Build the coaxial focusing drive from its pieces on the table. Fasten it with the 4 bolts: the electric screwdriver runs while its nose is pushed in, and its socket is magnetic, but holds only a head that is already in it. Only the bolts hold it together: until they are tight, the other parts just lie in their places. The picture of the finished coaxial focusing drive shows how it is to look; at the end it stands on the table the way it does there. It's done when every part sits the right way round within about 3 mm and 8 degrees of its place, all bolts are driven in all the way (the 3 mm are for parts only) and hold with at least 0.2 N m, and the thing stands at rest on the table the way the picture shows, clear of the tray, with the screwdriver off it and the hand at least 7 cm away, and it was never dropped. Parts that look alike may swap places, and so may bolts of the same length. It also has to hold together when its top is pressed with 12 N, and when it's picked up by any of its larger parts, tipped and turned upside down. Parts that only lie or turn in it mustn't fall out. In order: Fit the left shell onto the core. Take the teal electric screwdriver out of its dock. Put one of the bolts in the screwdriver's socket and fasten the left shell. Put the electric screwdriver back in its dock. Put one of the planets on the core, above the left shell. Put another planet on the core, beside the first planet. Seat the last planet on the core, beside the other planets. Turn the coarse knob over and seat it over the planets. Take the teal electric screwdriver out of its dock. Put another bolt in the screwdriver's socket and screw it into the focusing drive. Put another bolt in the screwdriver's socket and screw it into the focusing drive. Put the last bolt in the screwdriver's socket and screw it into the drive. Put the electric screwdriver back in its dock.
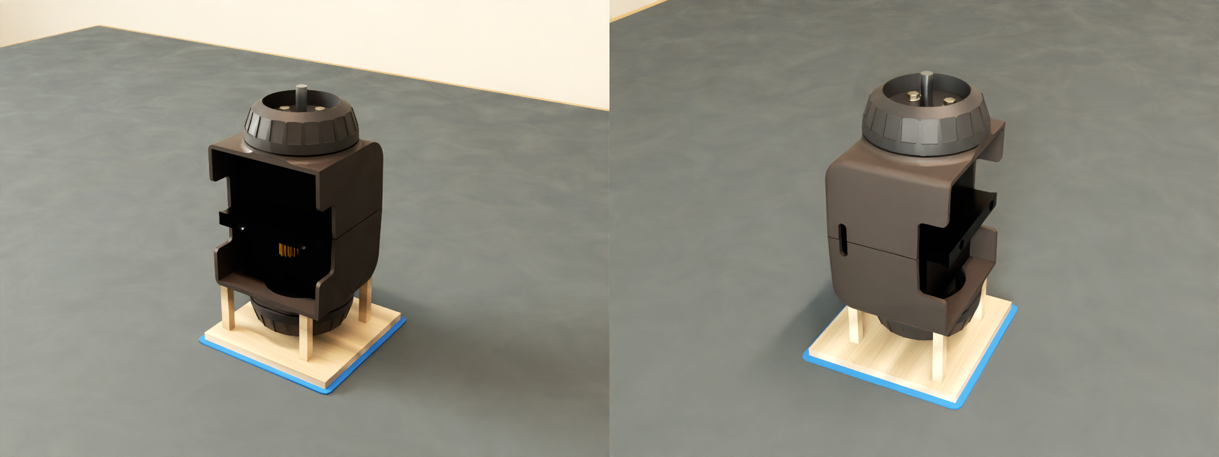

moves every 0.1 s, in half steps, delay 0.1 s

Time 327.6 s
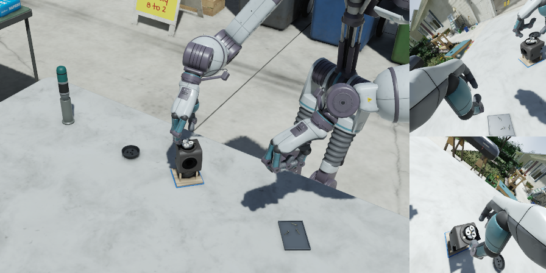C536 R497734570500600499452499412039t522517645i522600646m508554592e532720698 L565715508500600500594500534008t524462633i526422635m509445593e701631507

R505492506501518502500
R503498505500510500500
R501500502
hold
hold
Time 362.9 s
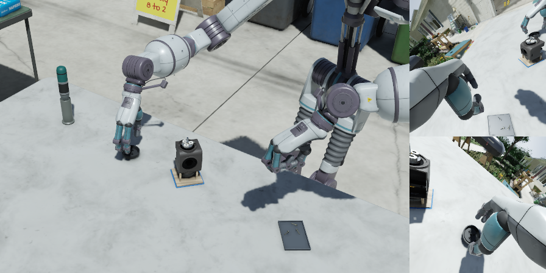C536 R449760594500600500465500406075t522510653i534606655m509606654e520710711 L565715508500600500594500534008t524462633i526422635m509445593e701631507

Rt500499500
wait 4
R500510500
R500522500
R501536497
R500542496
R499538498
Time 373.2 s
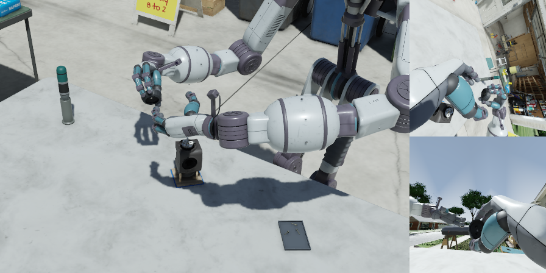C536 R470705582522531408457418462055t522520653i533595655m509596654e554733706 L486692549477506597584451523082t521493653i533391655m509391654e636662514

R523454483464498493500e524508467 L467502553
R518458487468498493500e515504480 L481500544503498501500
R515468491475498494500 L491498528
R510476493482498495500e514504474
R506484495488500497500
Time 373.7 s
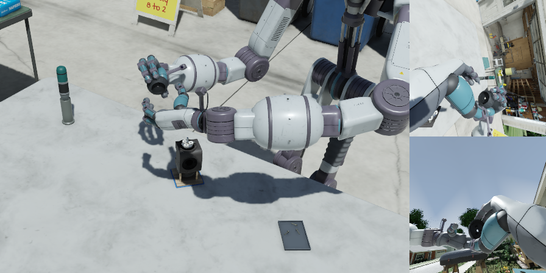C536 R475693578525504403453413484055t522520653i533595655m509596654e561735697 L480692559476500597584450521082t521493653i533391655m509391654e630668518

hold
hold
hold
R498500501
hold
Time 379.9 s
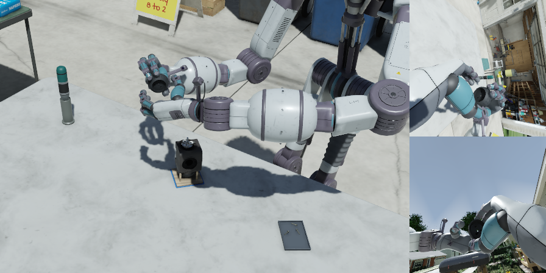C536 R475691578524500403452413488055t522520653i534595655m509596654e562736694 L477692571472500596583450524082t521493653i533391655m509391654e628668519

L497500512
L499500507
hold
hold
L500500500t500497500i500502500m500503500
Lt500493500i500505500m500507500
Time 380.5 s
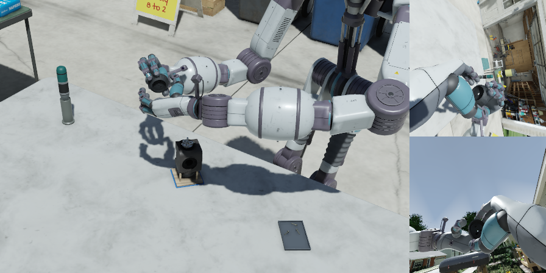C536 R475692578524500403452413488055t522520653i534595655m509596654e562736694 L476692574472500596583450524082t521493653i533391655m509391654e627668519

Lt500490500i500509500m500510500
Lt500489500i500510500m500511500
Lt500490500i500511500m500511500
Lt500503500i500511500m500511500
Lt500501500i500499500m500499500
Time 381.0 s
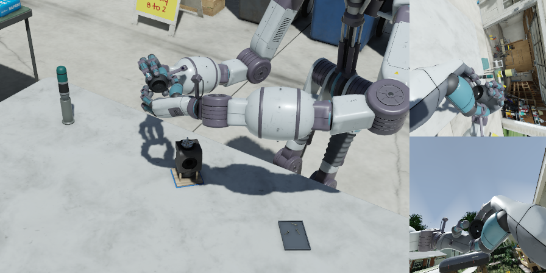C536 R475692578524500403452413488055t521520653i534595655m509596654e562736694 L476692574472500596583450524057t521482654i533405655m509406654e627668519

Lt500495499i500499499m500498499
Ri499495499 Lt500488499i500500499m500498499
Lt501490499i500503499m500502499
Lt501489499i500506499m500506499
Rt502511499 Li499507499
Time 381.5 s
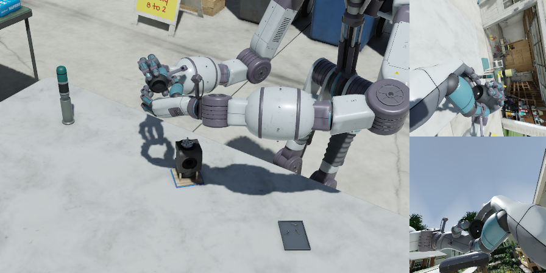C536 R475692578524500403452413488055t521520653i533594655m509595654e562736694 L476692574472500596583450524056t521481653i534405654m509405654e627668519

hold
Lt501489499m500504500
Li500505500
hold
hold
hold
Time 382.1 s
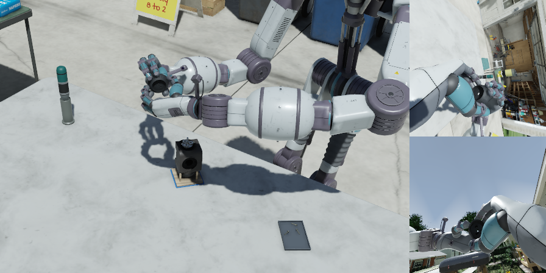C536 R475692578524500403452413488054t522520653i533594655m509595654e562736694 L476692574472500596583450524055t521481653i534406655m509407654e627668519

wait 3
Rt501507499i500497499m500496499
Rt500502500i500499500m500499500
Rt500499500i500501500m500501500 Lm500504499
hold
Rt500499500i500501500m500501500
Ri500501500m500501500
Rt500497500i500503500m500504500
Rt500494500i500507500m500507500
Rt500491500i500510500m500509500
Rt500490500i500511500m500510500
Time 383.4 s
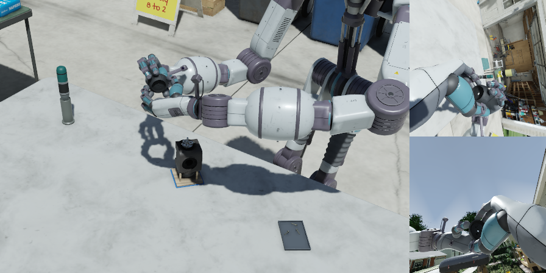C536 R475691578524500403452413488067t521514653i534601655m509602654e562736694 L476692574472500596583450524054t521481653i534406655m509407654e627668519

hold
Rm500503500
Rt500499500
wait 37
Lm500505499
hold
hold
hold
hold
hold
hold
hold
hold
hold
hold
hold
hold
hold
hold
hold
hold
hold
hold
hold
hold
R498500510 L501500497
R493498532 L503500488t502489499
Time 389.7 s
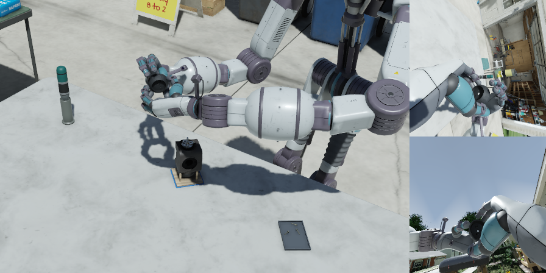C536 R475692578524500403452413488084t521506653i534610655m509610654e562736694 L476692574472500596583450524054t521481653i534406655m509407654e627668519

R485502553503500501500 L506500475e507498497
R480512560505502502500 L510498464
R478524543511506506500 L511500462t501489499
R483540510522512510500e487496543 L512506464t500489499
R488550479530516512500 L511510473498502501500
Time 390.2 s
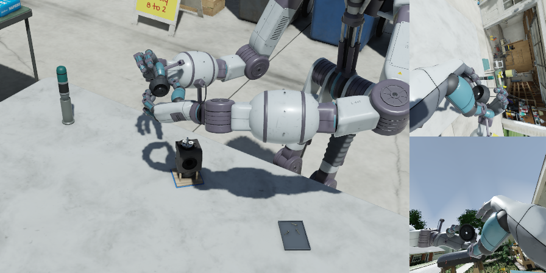C536 R471695589521507403454413484084t521506653i534610655m509610654e562736702 L478692567472500596583450524054t522481653i534406655m509407654e629668519

R491556467533516513500 L508506483491506504500
R493560466533516513500 L507508492481510507500
R491562467534518515500 L507508497473514508500e489480496
R491562467534518515500e478488534 L509512500469516510500
R493564466534518515500 L510514502466518512500
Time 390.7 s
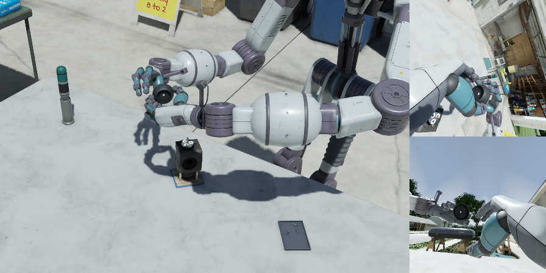C536 R467711581505536407460415466084t521506653i534610655m509610654e558734710 L480695563479513597587457524054t522481653i534406655m509407654e630667518

R496560467530518512500 L511522506466518512500
R495548471525514511500 L511518506466518512500
R497528479517510508500 L512518507466520512500e490476493
L511520506465520510500
L511520506465518510500
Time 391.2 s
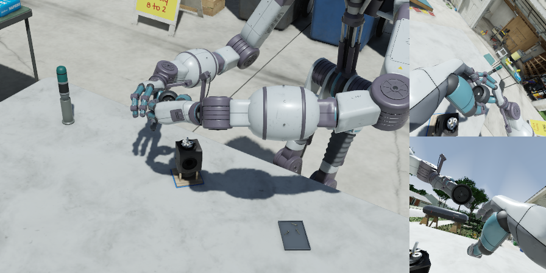C536 R466724574491554416463420453084t521506653i534610655m509610654e552731716 L484701564492539592594474520054t522481653i534406655m509407654e628663517

L514520507466518512500
R500500500 L514518507466518512500
L514520507465518510500
L513520509465518510500
L514520507466518512500
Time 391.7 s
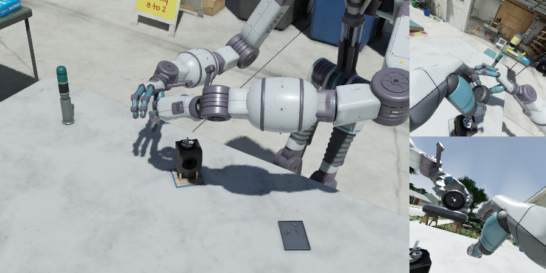C536 R466724575491554416463420453084t521506653i534610655m509610654e552731716 L488707565500565576599488510054t522481653i534406655m509407654e627658516

L516522506466518512500e501474493
L516520506466518512500
L518522509466518512500
L518524509465518510500
L517522512465518510500
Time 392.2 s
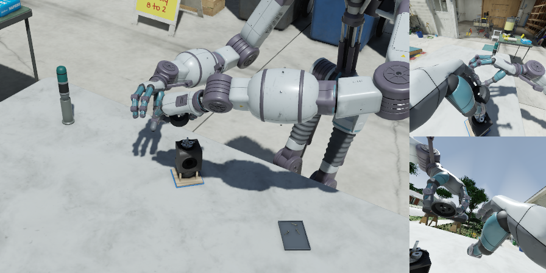C536 R466724575491554416463420453084t521506653i534610655m509610654e552731716 L492714566503585553600499497054t522481653i534406655m509407654e627652514

L514518511466520512500
L516522510466520512500
L518524509466518512500e499474494
L517520512466518512500
L516520510466518512500
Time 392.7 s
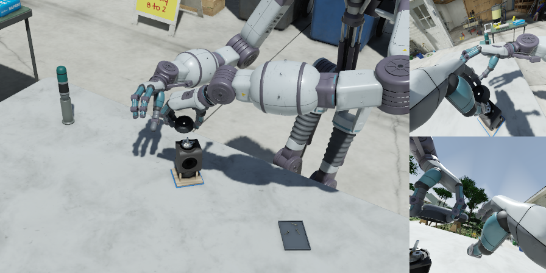C536 R466724575491554416463420453084t521506653i534610655m509610654e552731716 L496720567500597525598506480054t522481653i534406655m509407654e627647513

L514522511468516508500
L512520507473514508500
L509520505481510507500
L508526503488506503500t500490499
L507530501
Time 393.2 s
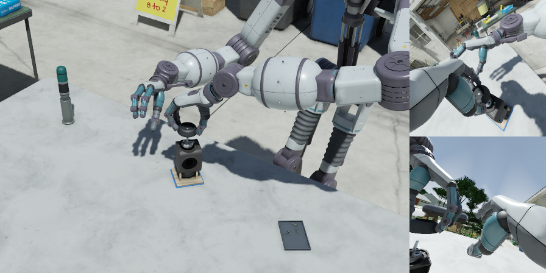C536 R466724575491554416463420453084t521506653i534610655m509610654e552731716 L498725568494600503594507467054t522481653i534406655m509407654e627644512

L503528501
L499522498
L497510499e496498502
hold
Li499505499
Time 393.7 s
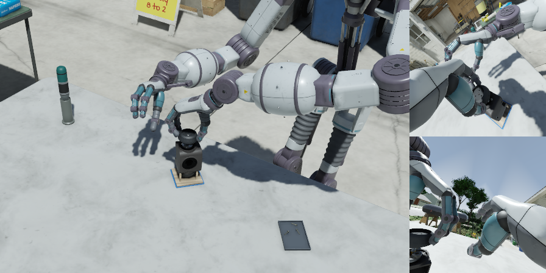C536 R466724575491554416463420453084t521506653i534610655m509610654e552731716 L499731568494600501594506466054t522480653i534406655m509407654e627647513

Lm500505498
hold
hold
Lm500504499
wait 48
L499502498503500496500t500490499i500504500
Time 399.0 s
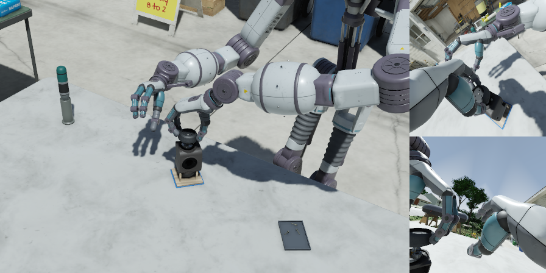C536 R466724575491554416463420453084t521506653i534610655m509610654e552731716 L499731568494600501594506466053t522481653i534406654m509408654e626646513

L496508495515496489500t500491499m500503500
L493512494522494485500
L494514496517496490500
L497510499509498496500t500492499m500504499
L500508500504500498500
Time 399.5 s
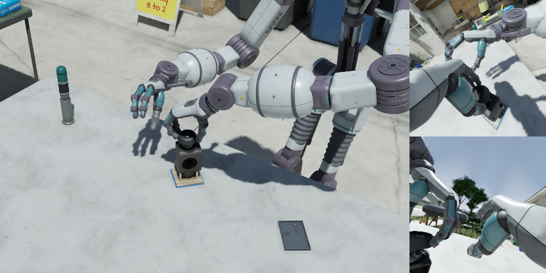C536 R466724575491554416463420453084t521506653i534610655m509610654e552731716 L498733568501599512595503469054t521480653i534406655m509407654e624648514

L503504501
L503504501
L501504502
Lt501492499i499503499
L499502503t502492499
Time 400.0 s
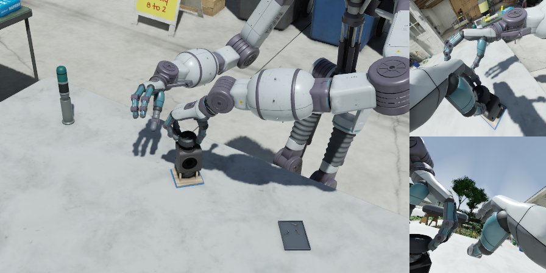C536 R466724575491554416463420453084t521506653i534610655m509610654e552731716 L499734568502599514595502469053t520480653i534406655m509407654e625649514

hold
hold
L501500502
hold
L502500504
L502502504498500501500
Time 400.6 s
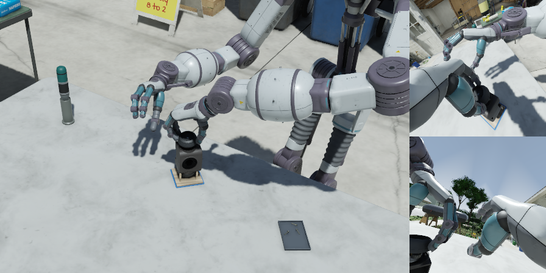C536 R466724574491554416463420453084t521506653i534610655m509610654e552731716 L498734568502599514595502469053t521481653i533406654m509407654e624649514

L503502505492500502500
L503502505486500504500e494482496
L503502505483500506500
L502502504485500505500
hold
